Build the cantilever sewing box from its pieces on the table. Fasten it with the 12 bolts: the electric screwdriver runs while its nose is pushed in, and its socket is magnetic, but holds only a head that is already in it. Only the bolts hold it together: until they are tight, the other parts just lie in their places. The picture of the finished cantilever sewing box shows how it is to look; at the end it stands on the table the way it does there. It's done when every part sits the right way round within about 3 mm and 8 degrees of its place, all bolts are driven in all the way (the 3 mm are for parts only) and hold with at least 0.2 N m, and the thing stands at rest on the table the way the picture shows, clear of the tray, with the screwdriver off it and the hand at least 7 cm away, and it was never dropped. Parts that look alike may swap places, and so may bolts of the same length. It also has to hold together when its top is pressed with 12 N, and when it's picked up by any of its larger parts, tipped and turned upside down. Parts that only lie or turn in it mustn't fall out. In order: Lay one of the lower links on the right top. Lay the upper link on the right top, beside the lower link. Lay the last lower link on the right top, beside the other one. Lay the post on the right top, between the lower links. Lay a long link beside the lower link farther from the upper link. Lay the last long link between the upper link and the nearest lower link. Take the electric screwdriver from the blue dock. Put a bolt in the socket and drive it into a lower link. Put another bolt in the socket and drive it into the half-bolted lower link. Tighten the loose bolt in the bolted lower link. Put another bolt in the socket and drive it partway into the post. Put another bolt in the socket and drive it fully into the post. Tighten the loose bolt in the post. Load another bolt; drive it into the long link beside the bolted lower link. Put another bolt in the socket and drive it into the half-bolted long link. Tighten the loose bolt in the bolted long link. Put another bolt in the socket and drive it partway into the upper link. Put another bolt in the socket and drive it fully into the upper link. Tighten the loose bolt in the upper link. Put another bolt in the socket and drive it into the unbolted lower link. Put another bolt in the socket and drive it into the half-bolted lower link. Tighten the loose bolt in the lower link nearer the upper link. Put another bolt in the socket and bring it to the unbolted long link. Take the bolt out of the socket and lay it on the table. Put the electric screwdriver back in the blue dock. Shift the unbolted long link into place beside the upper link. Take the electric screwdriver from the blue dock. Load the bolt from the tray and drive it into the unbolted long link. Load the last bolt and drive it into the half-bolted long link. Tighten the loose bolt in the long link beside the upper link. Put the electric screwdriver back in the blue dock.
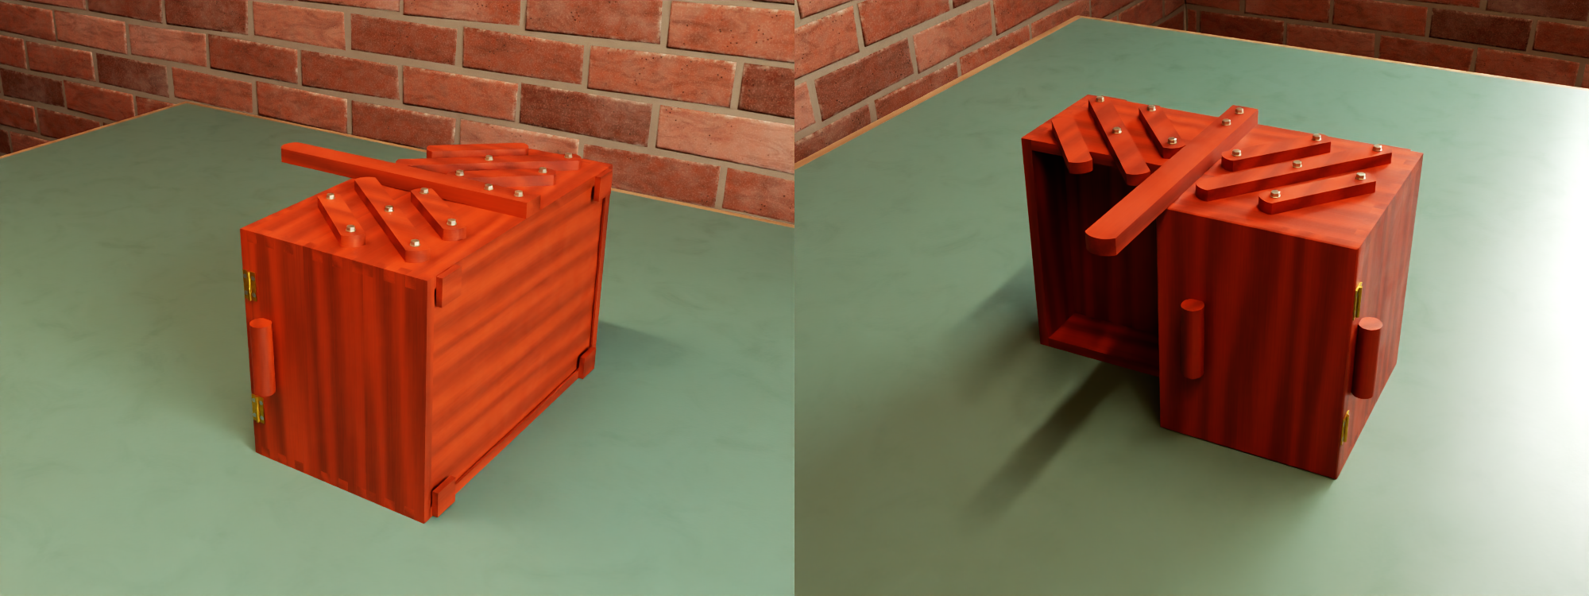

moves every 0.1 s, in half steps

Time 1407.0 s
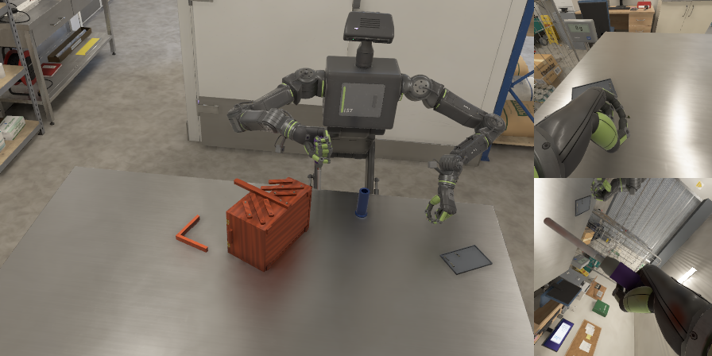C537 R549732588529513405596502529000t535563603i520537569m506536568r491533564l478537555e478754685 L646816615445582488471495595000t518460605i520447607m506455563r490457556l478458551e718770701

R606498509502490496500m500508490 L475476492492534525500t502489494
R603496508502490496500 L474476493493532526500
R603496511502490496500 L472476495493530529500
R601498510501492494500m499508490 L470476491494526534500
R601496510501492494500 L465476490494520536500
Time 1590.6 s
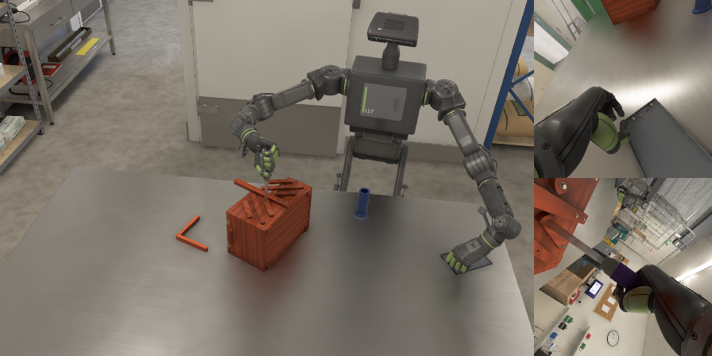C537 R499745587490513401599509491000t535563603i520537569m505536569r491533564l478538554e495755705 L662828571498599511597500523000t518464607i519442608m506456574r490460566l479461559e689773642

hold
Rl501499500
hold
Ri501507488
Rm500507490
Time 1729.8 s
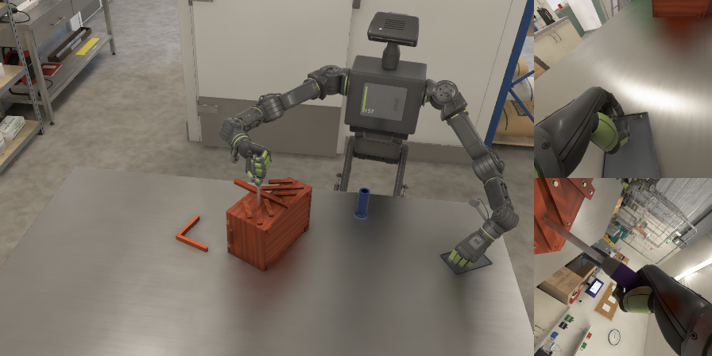C537 R493743577490513401599508491000t535563603i520537569m505536568r491532564l478538554e504747691 L662828579481596523578500562000t518464606i518442608m506457574r490460566l479461559e704785655

hold
hold
hold
hold
hold
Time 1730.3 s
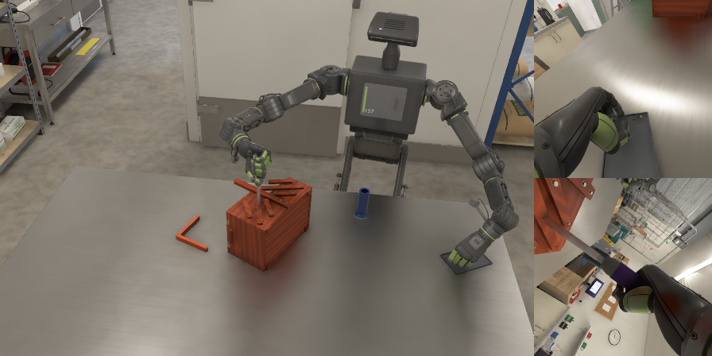C537 R493743577490513401599508491000t535563603i520537569m505536568r491533564l478538554e504747691 L662828579481596523578500562000t518464606i518442608m506457574r490460566l479461559e704785655

hold
hold
hold
R496508501
hold
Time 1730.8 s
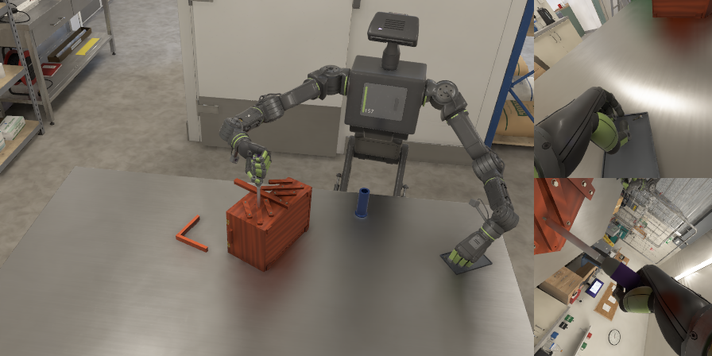C537 R493743577490513401599508491000t535563603i520537569m505536568r491532564l478538554e504747691 L662828579481596523578500562000t518464606i518442608m506457574r490460566l479461559e704785655

R497504503l501500501
R497500503494500502500
R497496503
R498494504
R499486506
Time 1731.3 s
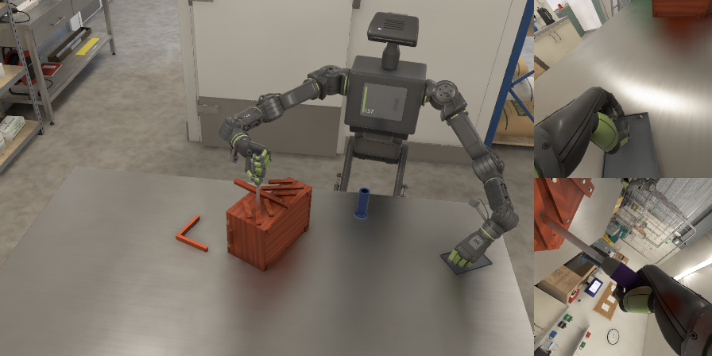C537 R492742577490512401599508491000t535563603i520537569m505536568r491533564l479537555e503747691 L662828579481596523578500562000t518464606i518442608m506457574r490460566l479461559e704785655

R499474506i501507488
R501460504
R503450503498500501500
R503452503498500501500l499500499
R503462503
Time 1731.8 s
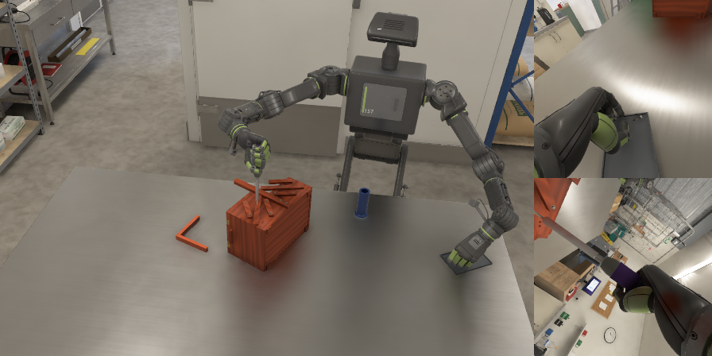C537 R492734577490510401599509491000t535563603i520537569m505536568r491532564l479537555e504742690 L662828579481596523578500562000t518464606i518442608m506457574r490460566l479461559e704785655

R503478503
Rm500508490
R501496504
hold
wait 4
Rr499510489
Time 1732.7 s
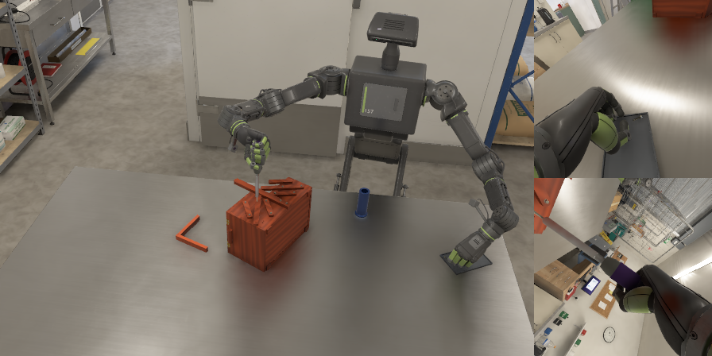C537 R492730577490510401599509491000t535563603i520537569m505536568r491532563l478537554e504740690 L662828579481596523578500562000t518464606i518442608m506457574r490460566l479461559e704785655

Ri502507489
hold
hold
hold
hold
hold
hold
hold
hold
hold
Ri501508489
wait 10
Rm501508491
hold
hold
Rm500508491
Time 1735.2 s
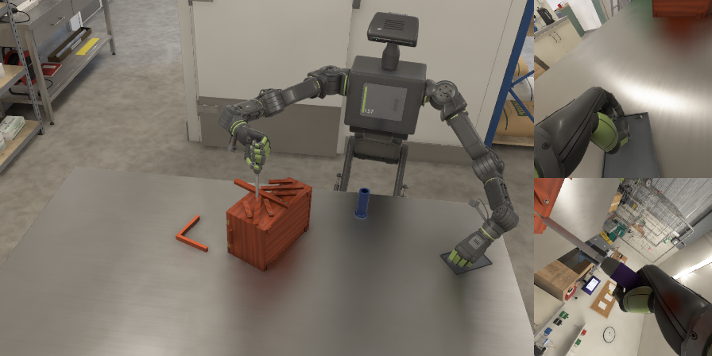C537 R492730577490510401599509491000t535563603i520537569m506536568r491532564l478537554e504740690 L662828579481596523578500562000t518464606i518442608m506457574r490460566l479461559e704785655

hold
hold
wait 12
Rm499508491
hold
hold
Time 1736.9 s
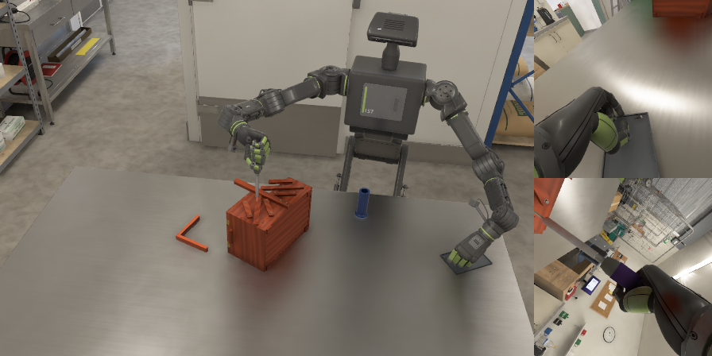C537 R492730577490510401599509491000t535563603i520537569m505536568r491532564l478537554e504740690 L662828579481596523578500562000t518464606i518442608m506457574r490460566l479461559e704785655

hold
Ri501507488
Rm500508490
Rl501500500
hold
hold
Rm501508491
Rl500500501
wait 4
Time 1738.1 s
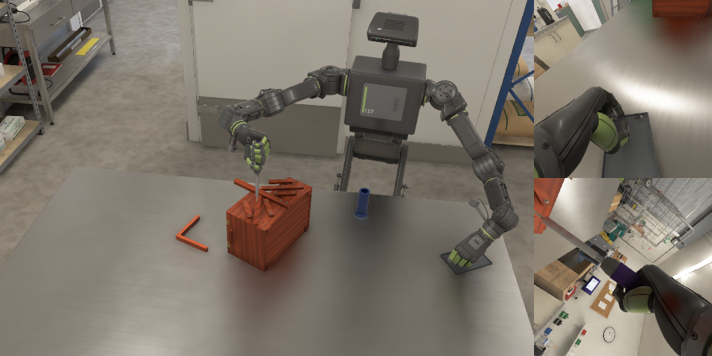C537 R492730577490510401599509491000t535563603i520537569m506536568r491532564l478537555e504740690 L662828579481596523578500562000t518464606i518442608m506457574r490460566l479461559e704785655

hold
hold
hold
Rl500500499
hold
hold
hold
Rm500508490
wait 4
Ri501508489
Rl501500501
hold
hold
hold
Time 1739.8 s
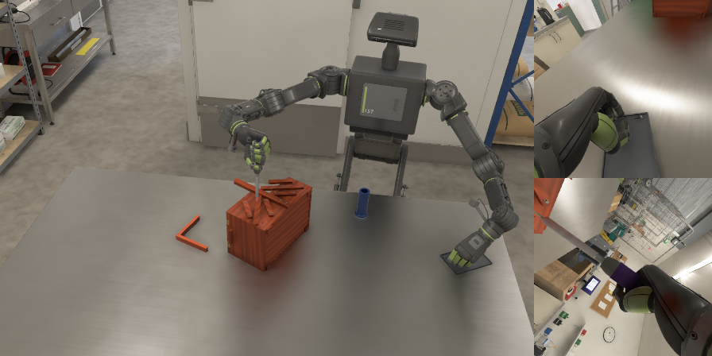C537 R492730577490510401599509491000t535563603i520537569m506536568r491532564l479537555e504740690 L662828579481596523578500562000t518464606i518442608m506457574r490460566l479461559e704785655

hold
hold
hold
hold
Rl500501500
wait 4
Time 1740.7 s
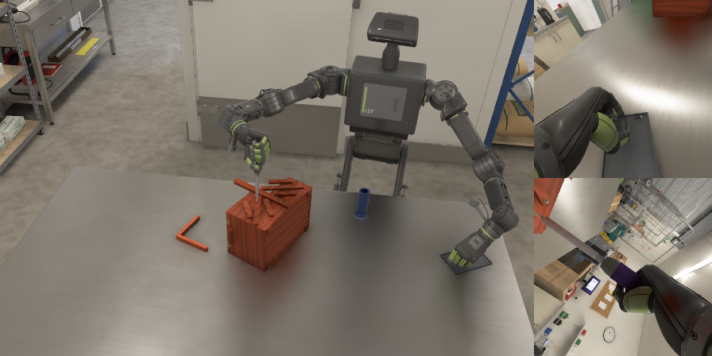C537 R492730577490510401599509491000t535563603i520537569m505536568r491533564l478538555e504740690 L662828579481596523578500562000t518464606i518442608m506457574r490460566l479461559e704785655

Rm499508491
Rl500499500
hold
hold
Rm500508491l500500499
Ri502507489
hold
hold
Rm501508491
hold
hold
Rl500500501
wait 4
Rm500508490
Ri501507489
hold
hold
hold
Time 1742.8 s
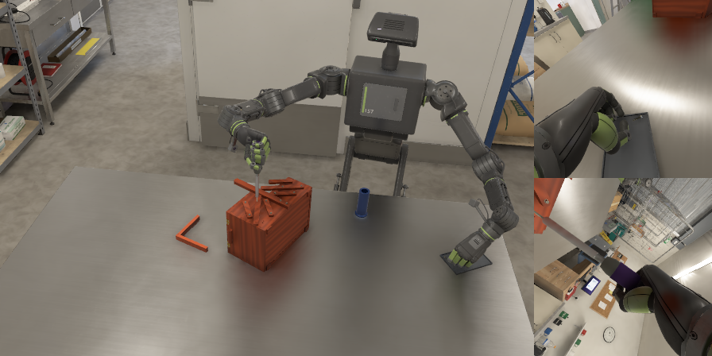C537 R492730577490510401599509491000t535563603i520537569m506536568r491532564l478538555e504740690 L662828579481596523578500562000t518464606i518442608m506457574r490460566l479461559e704785655

hold
hold
Rl500500499
hold
hold
Rl501500500
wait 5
